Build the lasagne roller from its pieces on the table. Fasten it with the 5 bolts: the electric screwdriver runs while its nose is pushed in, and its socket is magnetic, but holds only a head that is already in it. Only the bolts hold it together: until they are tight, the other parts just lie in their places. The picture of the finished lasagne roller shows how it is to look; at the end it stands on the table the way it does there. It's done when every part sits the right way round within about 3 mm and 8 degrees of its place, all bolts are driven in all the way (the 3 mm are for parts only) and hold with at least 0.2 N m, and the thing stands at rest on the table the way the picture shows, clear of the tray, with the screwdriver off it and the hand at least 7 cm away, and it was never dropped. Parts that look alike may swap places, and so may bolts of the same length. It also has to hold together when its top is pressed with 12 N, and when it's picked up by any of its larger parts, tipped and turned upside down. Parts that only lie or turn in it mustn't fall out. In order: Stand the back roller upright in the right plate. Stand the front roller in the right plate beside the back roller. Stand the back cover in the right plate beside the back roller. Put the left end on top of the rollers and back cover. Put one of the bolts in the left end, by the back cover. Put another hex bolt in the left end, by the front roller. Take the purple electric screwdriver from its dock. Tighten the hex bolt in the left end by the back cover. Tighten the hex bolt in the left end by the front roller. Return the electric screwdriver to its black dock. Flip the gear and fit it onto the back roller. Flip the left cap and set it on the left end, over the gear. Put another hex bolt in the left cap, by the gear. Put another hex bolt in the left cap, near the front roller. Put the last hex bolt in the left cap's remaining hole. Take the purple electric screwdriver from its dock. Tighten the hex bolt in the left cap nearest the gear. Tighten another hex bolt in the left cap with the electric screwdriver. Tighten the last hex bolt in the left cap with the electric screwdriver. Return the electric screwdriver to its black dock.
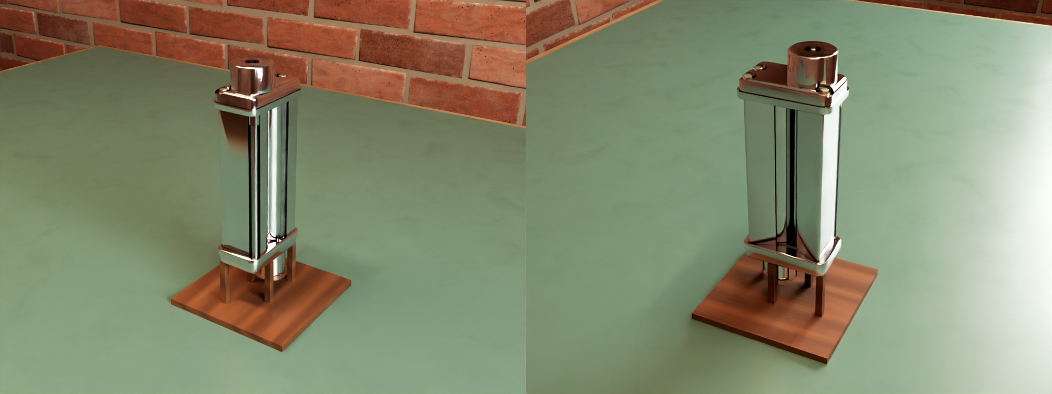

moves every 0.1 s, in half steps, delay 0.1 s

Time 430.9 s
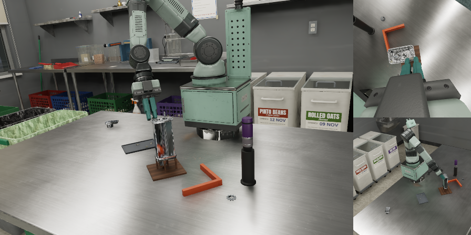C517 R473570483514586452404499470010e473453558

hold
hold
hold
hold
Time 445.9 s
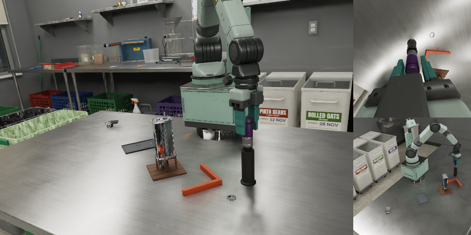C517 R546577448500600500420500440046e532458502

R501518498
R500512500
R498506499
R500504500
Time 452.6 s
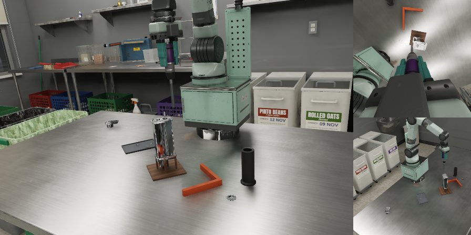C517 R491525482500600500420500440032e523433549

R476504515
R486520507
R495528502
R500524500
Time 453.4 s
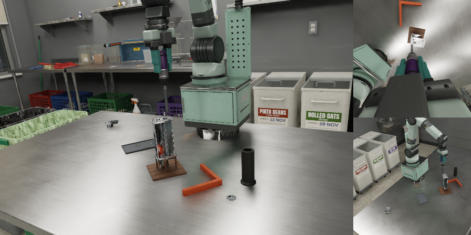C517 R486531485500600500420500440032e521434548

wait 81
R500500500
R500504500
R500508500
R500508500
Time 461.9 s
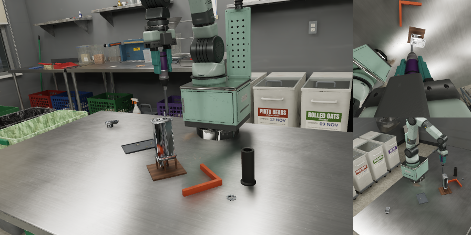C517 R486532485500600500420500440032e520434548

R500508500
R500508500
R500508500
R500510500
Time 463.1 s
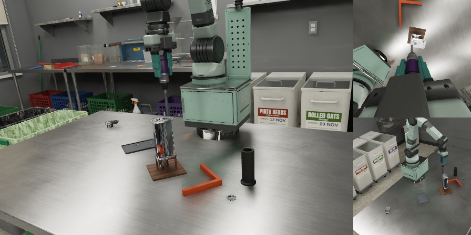C517 R487534485500600500420500440032e520434547

hold
R500506500
hold
R500506500
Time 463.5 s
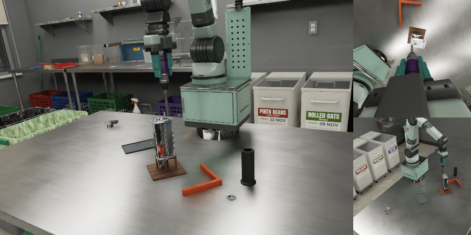C517 R487535485500600500420500440032e520434547

hold
R500506500
R500508500
hold
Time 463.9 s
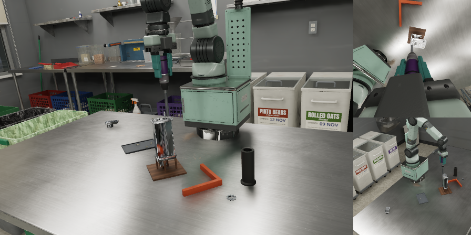C517 R487535485500600500420500440032e520434546

hold
hold
hold
hold
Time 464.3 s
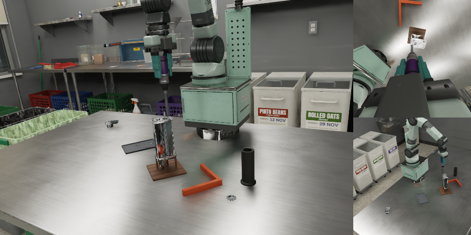C517 R487535485500600500420500440032e519434546

hold
R500506500
hold
hold
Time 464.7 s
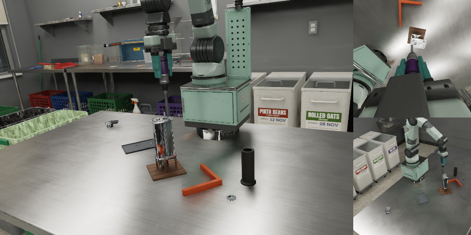C517 R487535485500600500420500440032e519434546

R500508500
hold
R500506500
hold
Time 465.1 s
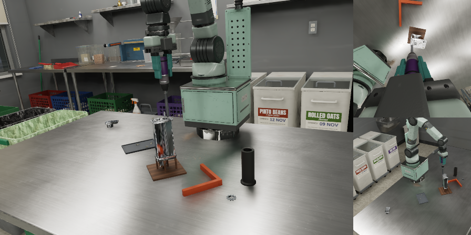C517 R487535485500600500420500440032e519434546

hold
R500506500
hold
R500508500
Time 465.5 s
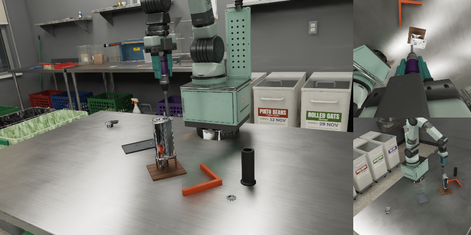C517 R487535485500600500420500440032e519434546

hold
hold
hold
hold
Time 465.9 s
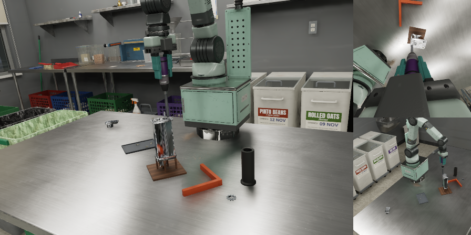C517 R487536485500600500420500440032e519434546

hold
hold
hold
R500508500
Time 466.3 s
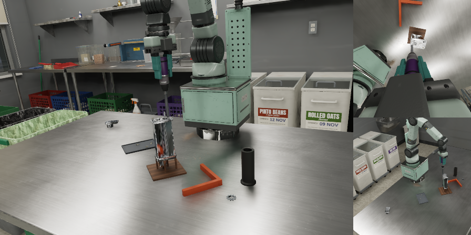C517 R487536485500600500420500440032e519434546

hold
hold
hold
hold
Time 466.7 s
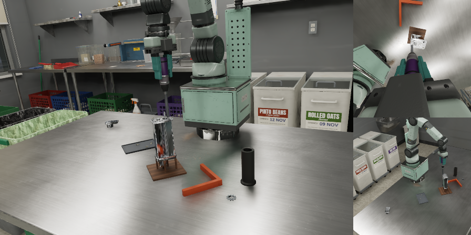C517 R487536485500600500420500439032e519434546

hold
hold
hold
R500504500
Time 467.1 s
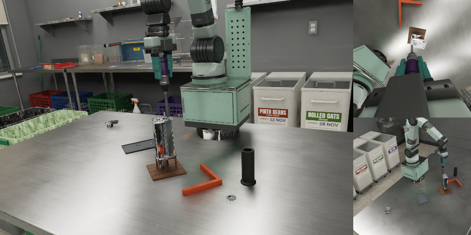C517 R487536485500600500420500440032e519434546

R500498500
R500490500
R501482503
R499474502
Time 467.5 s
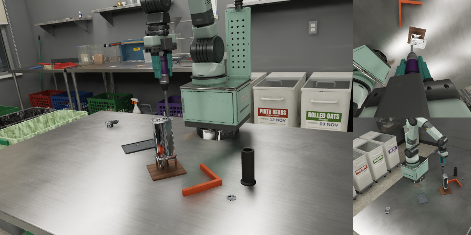C517 R487535485500600500420500440032e519434546

R493474497
R483482495
R467490490
R455496489
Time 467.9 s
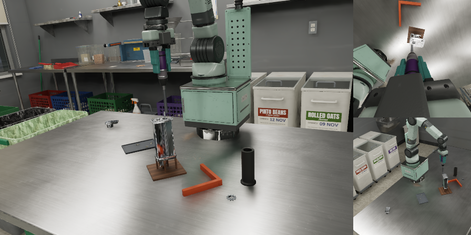C517 R485531485500600500420500440032e520434548

R450500489
R458500490
R471502491
R485506495
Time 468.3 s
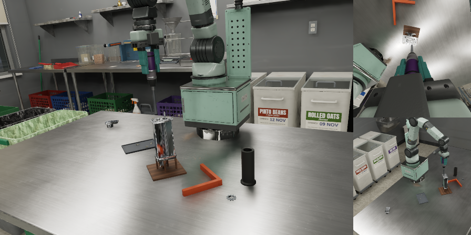C517 R476531482500600500420500440032e515436543

hold
R498500499
hold
hold
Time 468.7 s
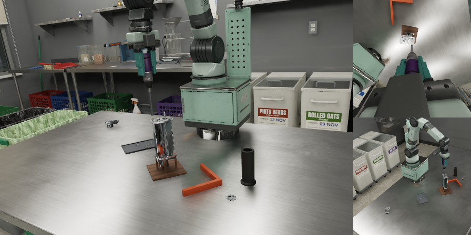C517 R474531482500600500420500440032e514436542

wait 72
R500500500
R500504500
R500508500
R501508498
R501508498
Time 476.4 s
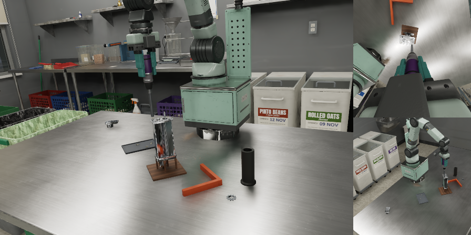C517 R474533482500600500420500440032e514436542

R500508500
R499508502
R501510503
hold
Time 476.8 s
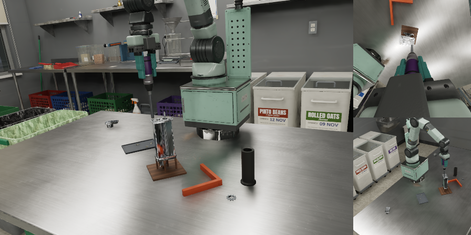C517 R474534481500600499420500440032e513437541

hold
R500504500
hold
R500506500
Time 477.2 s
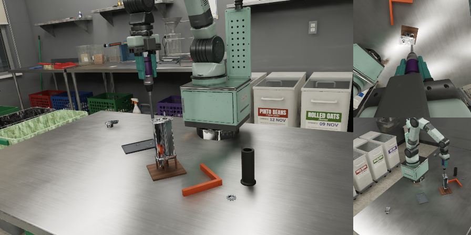C517 R474534481500600500420500440032e513437541

hold
R499508502
hold
hold
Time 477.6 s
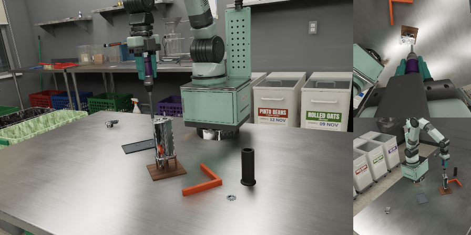C517 R474535481500600500420500440032e513437541

hold
hold
hold
R500508500
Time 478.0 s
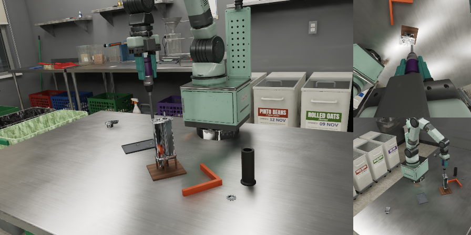C517 R474535481500600499420500440032e513437541

hold
hold
hold
hold
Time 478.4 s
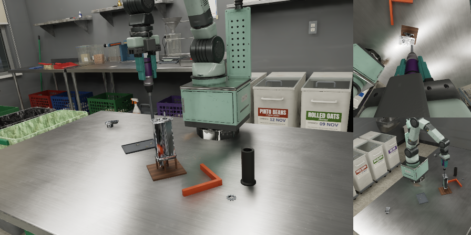C517 R474535481500600500420500440032e513437541

hold
hold
R501508503
hold
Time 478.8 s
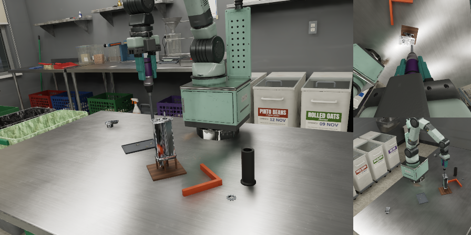C517 R474535481500600500420500440032e513437541

hold
R500506500
hold
hold
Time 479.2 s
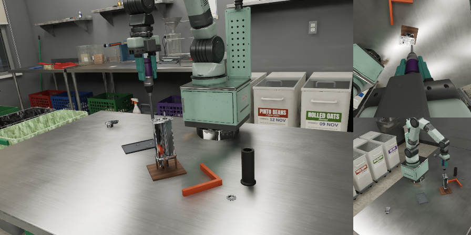C517 R474535481500600500420500440032e513437541

hold
R499508502
hold
hold
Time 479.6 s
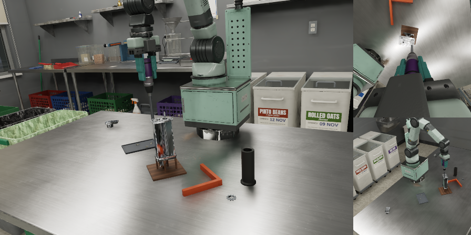C517 R474536481500600500420500440032e513437541

hold
hold
hold
hold
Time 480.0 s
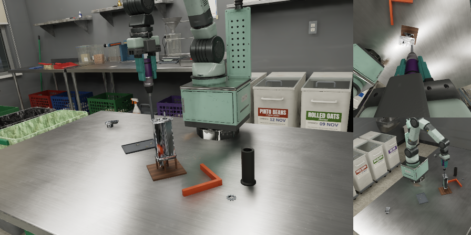C517 R474536481500600500420500440032e513437541

R502508501
hold
hold
R499506502
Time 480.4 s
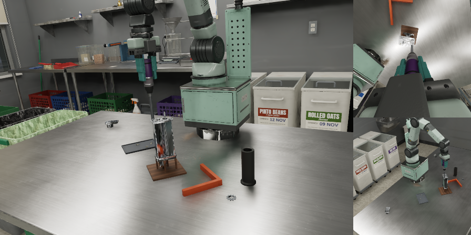C517 R474536481500600500420500440032e513437541

hold
hold
hold
R502508501
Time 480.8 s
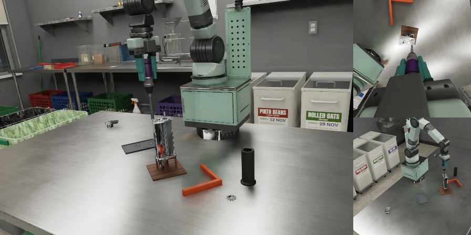C517 R474536481500600500420500440032e513437541

hold
hold
R499506502
hold
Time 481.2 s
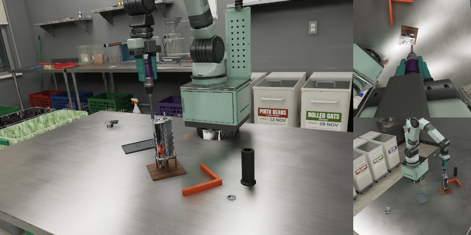C517 R474536481500600500420500440032e513437540

hold
hold
Re490502502
hold
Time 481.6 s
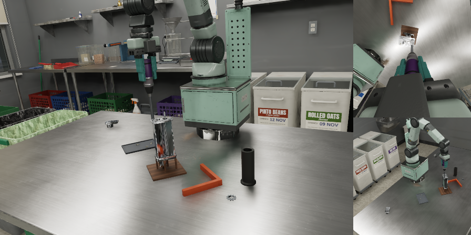C517 R474536481500600500420500440032e513437541

hold
hold
hold
hold
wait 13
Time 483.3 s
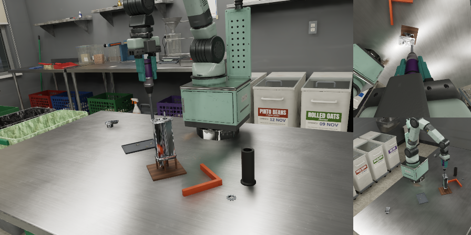C517 R474536481500600500420500440032e512437541

hold
R501500503
R501492503
R501482503
R500470500
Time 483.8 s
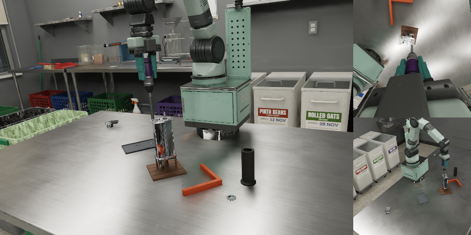C517 R474535481500600499420499440032e512437542

R503460499
R506460496
R517472492
R528488486
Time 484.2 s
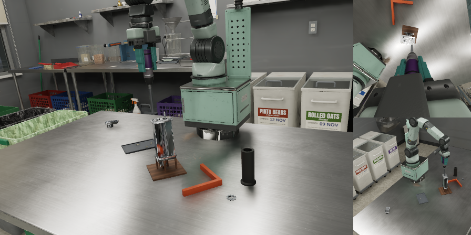C517 R475528481500600500420500440032e514436544

R549504478
R568516471
R582522464
R588524460
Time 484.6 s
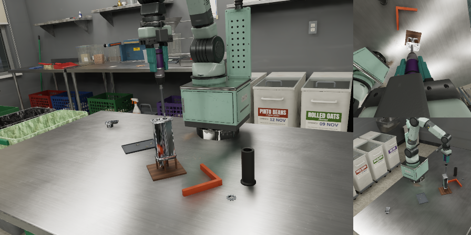C517 R486529476500600500420500440032e517435543

R593526458
R594526456
R594526456
R595526453
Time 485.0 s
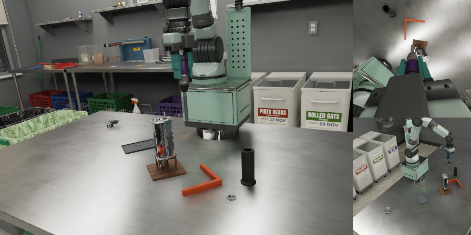C517 R505535467500600500420500440032e519437538

R593526454
R594528456
R595528459
R590524459
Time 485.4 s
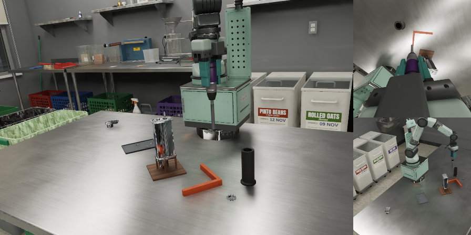C517 R525541458500600500420500440032e522440529

R584522463
R574520467
R557520475
R543522482
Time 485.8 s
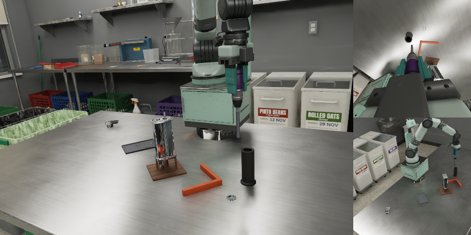C517 R542546450500600500420500440032e527444519

R524528491
R509532495
R501532498
R500528500
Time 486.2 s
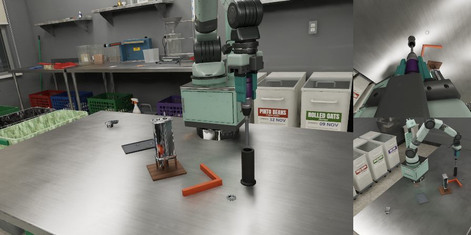C517 R546552448500600500420500440032e529447514

R502526501
R502528501
R500540500
R497556501
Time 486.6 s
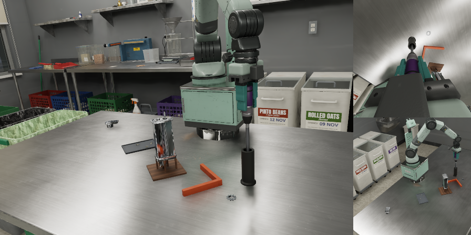C517 R546559448500600500420500440032e530450511

R497564501
R500562500
R503552499
R503540499
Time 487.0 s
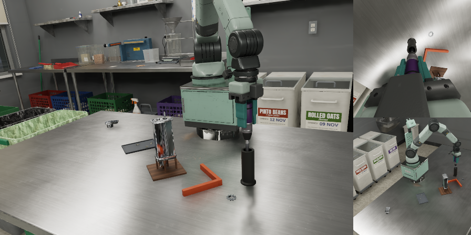C517 R546572448500600500420500440032e530455505

R502528501
R499520502
R500510500
R500502500
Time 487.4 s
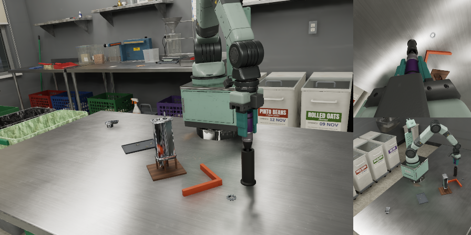C517 R546578448500600500420500440032e531458501

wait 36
R500500500
R500502500
R500504500
R498504499
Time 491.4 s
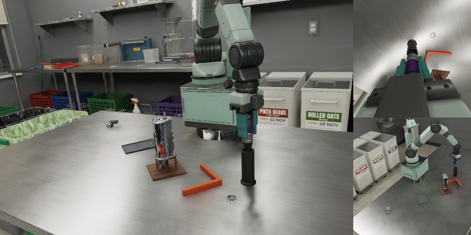C517 R546578448500600500420500440032e531459501

hold
R501500498
R503500499
hold
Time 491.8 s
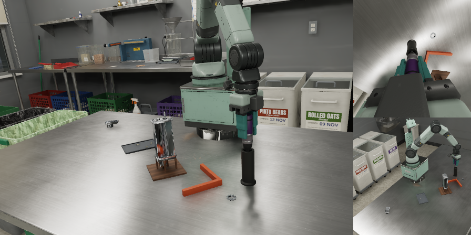C517 R546579448500600500420500440032e531459500

hold
R497500501
hold
R500500500
R501502498
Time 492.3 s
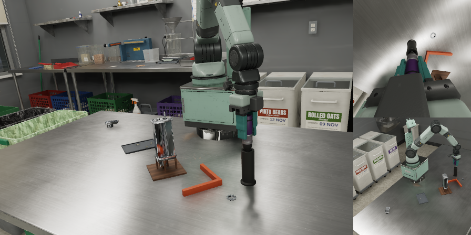C517 R546579448500600500420500440032e531459500

R501504498
R500506500
R500504500
R499504502
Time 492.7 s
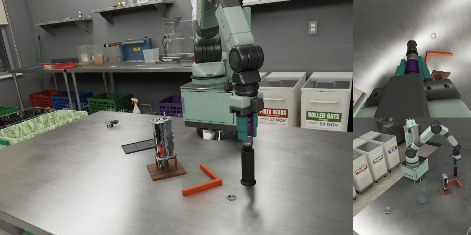C517 R546581448500600500420500440032e531460499

R500504500
R500504500
hold
hold
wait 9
